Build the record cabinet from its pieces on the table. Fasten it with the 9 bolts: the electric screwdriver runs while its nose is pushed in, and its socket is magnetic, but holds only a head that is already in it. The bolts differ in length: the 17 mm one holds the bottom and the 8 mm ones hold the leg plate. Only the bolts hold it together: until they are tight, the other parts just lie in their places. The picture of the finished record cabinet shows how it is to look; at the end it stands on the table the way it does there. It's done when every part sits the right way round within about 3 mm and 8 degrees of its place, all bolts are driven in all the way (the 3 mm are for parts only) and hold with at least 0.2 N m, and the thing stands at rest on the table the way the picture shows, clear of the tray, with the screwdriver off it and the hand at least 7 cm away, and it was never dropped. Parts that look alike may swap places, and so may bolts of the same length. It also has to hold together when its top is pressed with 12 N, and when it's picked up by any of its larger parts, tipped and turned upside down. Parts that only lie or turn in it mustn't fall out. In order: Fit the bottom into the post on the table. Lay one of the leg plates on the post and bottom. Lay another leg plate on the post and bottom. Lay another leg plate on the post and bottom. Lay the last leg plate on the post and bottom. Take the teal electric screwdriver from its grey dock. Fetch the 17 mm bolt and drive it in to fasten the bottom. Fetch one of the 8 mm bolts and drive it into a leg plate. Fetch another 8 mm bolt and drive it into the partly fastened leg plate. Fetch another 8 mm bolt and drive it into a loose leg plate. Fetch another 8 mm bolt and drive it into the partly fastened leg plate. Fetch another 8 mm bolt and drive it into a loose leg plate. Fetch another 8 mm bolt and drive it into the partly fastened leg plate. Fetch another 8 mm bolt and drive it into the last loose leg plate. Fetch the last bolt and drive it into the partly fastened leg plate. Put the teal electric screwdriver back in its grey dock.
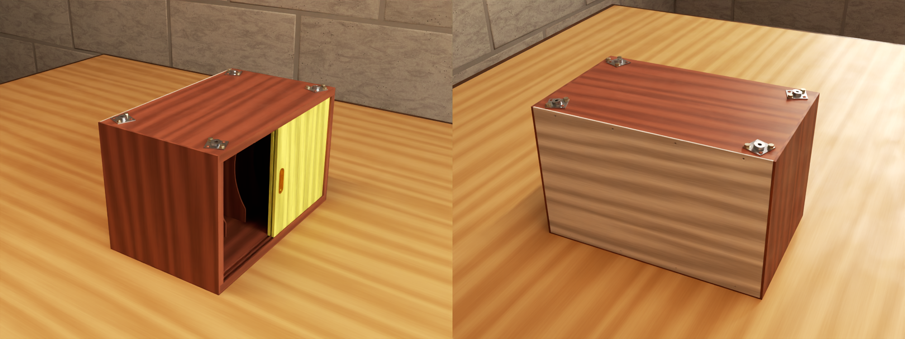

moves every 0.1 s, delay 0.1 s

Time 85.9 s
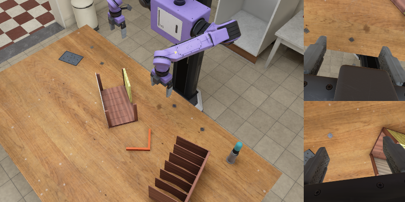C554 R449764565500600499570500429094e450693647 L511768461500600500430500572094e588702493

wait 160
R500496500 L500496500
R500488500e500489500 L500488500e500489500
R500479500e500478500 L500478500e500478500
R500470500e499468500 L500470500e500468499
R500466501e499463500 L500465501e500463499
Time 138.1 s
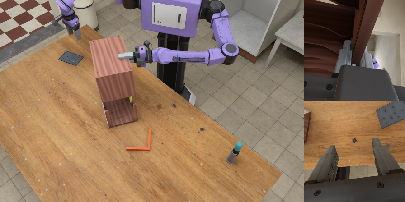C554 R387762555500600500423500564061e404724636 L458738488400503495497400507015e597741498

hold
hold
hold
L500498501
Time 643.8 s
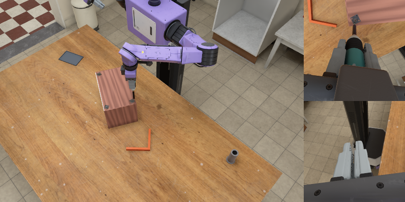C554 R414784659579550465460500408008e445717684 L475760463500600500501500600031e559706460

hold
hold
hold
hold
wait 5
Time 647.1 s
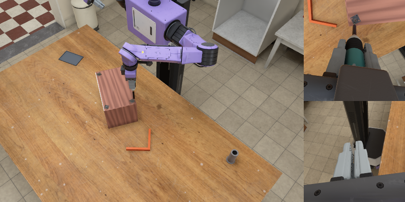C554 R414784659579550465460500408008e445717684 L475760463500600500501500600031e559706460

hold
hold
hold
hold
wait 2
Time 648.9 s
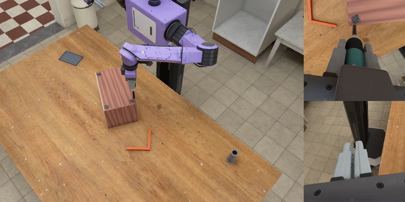C554 R414784658580550466461500408008e445717684 L476761463500600500500500600031e562706462

R505499505499501500500 L501497503 B467500493
R506500507 L499497504500501501500 B458501491
R506500507500502500500 L496498503 B450501491
L496499503500501500500 B444502492
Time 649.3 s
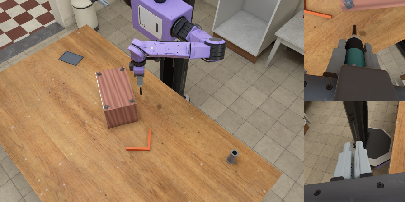C554 R425784669580550466461499408008e458717696 L487760473500600500500500600031e573705474

L499499501 B438502493
R501500499 L502498500 B433502495
R500500498499499500500 L505498499 B430502498
R499500497 L506498499500499500500 B428502499
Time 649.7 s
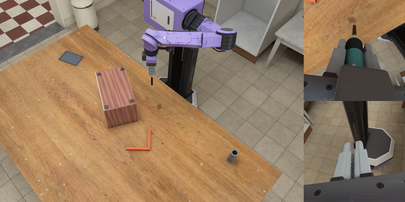C554 R443784686579550464459500409008e474717710 L502761489500600500502500600031e586705487

R498500497 L505499499 B427502500
R498500497500499500500 L504499499500499500500 B428502501
R498500497 L504499499 B430501502
L503499499500499500500 B433501503
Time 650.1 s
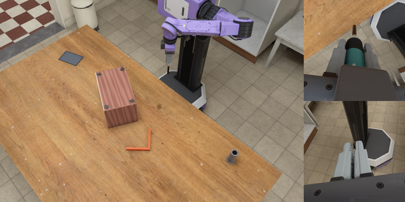C554 R465784705579550464459499409008e496717730 L525760509500600500502500600031e609705506

R498500497 B437501503
R499500499 B443501501
B451501502
R498500500 B459501502
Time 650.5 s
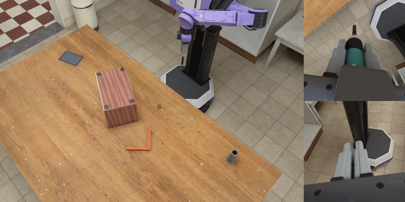C554 R485784723579550465460499408008e514717748 L546760527500600500501500600031e629706524

B467501503
R498500498 B475501503
B485501503
R499500499
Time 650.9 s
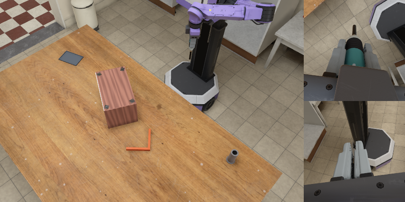C554 R496784733579550465460499408008e526717758 L557760537500600500500500600031e641706535

L497501499
R499500500 L495501499
R501500503 L496500501500501500500
hold
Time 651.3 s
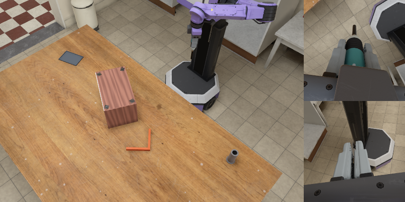C554 R495784732580550466461500408008e525717758 L558761536500600500500500600031e642706535

L500498502
hold
R500500499 L500500499
R499500498
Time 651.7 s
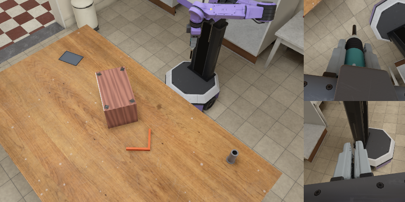C554 R496784734579550465460499408008e526717758 L557760537500600500501500600031e641705535

L502499500
hold
hold
hold
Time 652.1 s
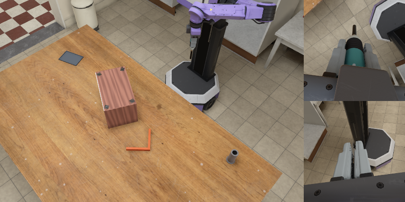C554 R496784733579550465460499408008e526717758 L557760537500600500501500600031e641706535

B500500500
hold
hold
R500501500 L500500500
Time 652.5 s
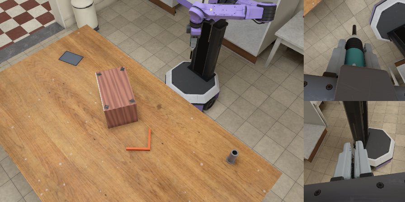C554 R496784733579550465460499408008e526717758 L557760537500600500501500600031e641706535

R500504500 L500504500
R500509500 L500509500e500510500
R500515500 L500515501e500517500
R500521500 L500520501e500523501
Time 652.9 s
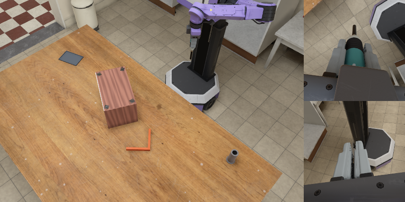C554 R496785733579550465460499408008e526718758 L557762537500600500501500600031e641706535

R500526500e501526500 L500524500e500527501
R500531501e500531500 L500530500e500531500
R500536501e500536500 L500535500e500536500
R500540500e500540500 L500539500e500540500
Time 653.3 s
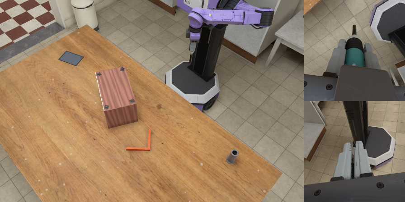C554 R496793733579550465460499408008e526726758 L557770537500600500501500600031e641715535

R501543500e501544499 L500542500e500544501
R501546500e501546499 L500545500e500547503
R500548500e501549498 L500547501e500550504
R500549500e501550496 L500549501e501552506
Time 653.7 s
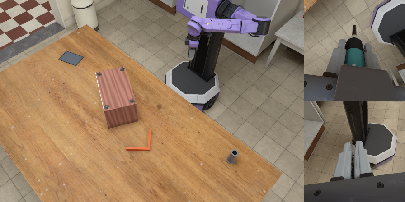C554 R496809733579550465460499408008e526743759 L557785537500600500501500600031e641732533

R500550500e501551495 L500549501e500553508
R500550500e502551494 L500549500e501554511
R500549500e502551493 L500548500e501554513
R500547500e502549492 L500546500e500552515
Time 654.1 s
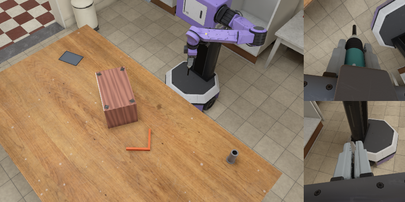C554 R496825733579550465460499408008e525760760 L557802537500600500501500600031e641748531

R500545500e502546491 L500544500e500550517
R500542500e502543491 L500541500e500547518
R500538500e503539490 L500537500e500543519
R500533501e503535490 L500533500e500539520
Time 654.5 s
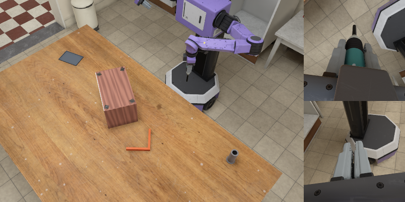C554 R496839733580550465460499408008e525771760 L557815537499600500501500600031e641759530

R500528501e503530490 L500527500e500534521
R500523500e502525490 L500523501e500529521
R500518500e502519490 L500517500e500523521
R501512500e502513490 L499511500e500517521
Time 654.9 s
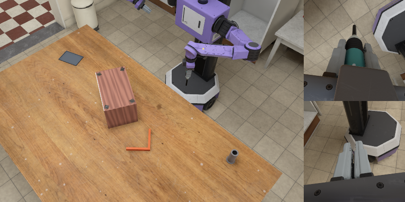C554 R496849733579550465460499408008e525781761 L557825537499600500501500600031e641769530

Re501507490 Le500511520
R500503500e501503490 Le499507518
R500501500e500502491 Le500505516
Le500504513
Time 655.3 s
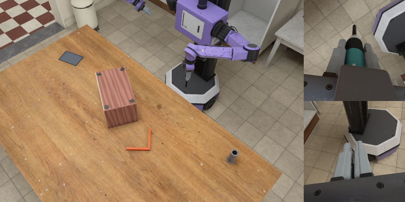C554 R496852733579550465460499408008e526784759 L557828537499600500501500600031e641772533

hold
hold
hold
hold
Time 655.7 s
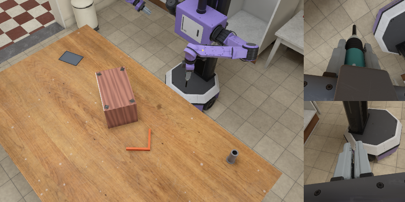C554 R496851733579550465460499408008e526784758 L557828537500600500501500600031e641773535

hold
hold
hold
hold
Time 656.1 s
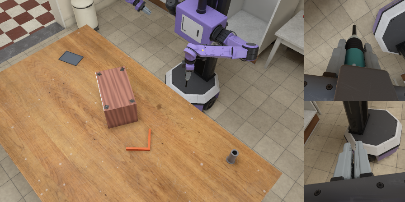C554 R496852733579550465460499408008e526785758 L557828537500600500501500600031e641773535

hold
hold
hold
hold
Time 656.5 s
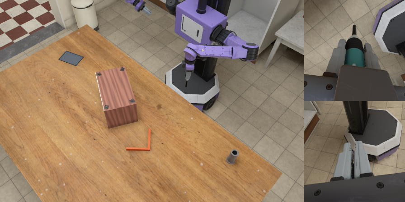C554 R496852733579550465460499408008e526785758 L557828537500600500501500600031e641773535

hold
hold
hold
hold
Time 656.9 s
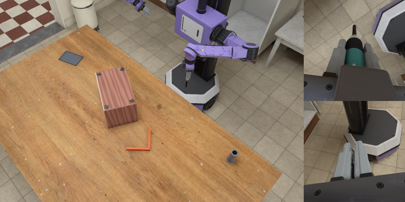C554 R496852733579550465460499408008e526785758 L557828537500600500501500600031e641773535

hold
hold
hold
hold
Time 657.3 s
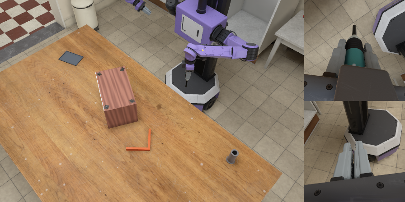C554 R496852733579550465460499408008e526785758 L557828537500600500501500600031e641773535

hold
hold
hold
hold
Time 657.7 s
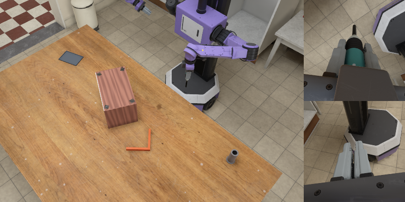C554 R496852733579550465460499408008e526785758 L557828537500600500501500600031e641773535

hold
hold
hold
hold
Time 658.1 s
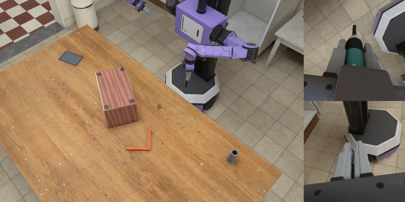C554 R496852733579550465460499408008e526785758 L557828537500600500501500600031e641773535

hold
hold
hold
hold
hold
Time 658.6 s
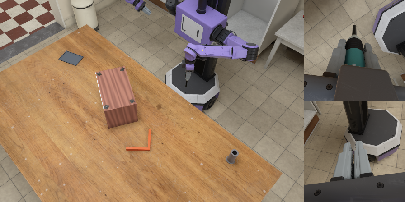C554 R496852733579550465460499408008e526785758 L557828537500600500501500600031e641773535

hold
hold
hold
hold
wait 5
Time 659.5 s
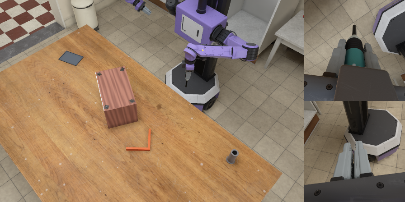C554 R496852733579550465460499408008e526785758 L557828537500600500501500600031e641773535

hold
hold
hold
hold
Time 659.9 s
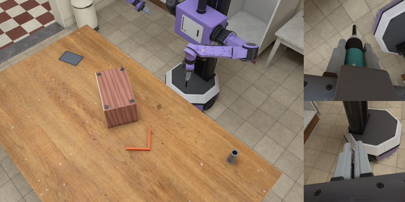C554 R496852733579550465460499408008e526785758 L557828537500600500501500600031e641773535

hold
hold
hold
hold
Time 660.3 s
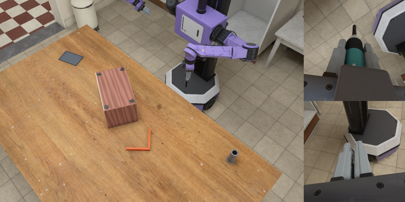C554 R496852733579550465460499408008e526785758 L557828537500600500501500600031e641773535

hold
hold
hold
hold
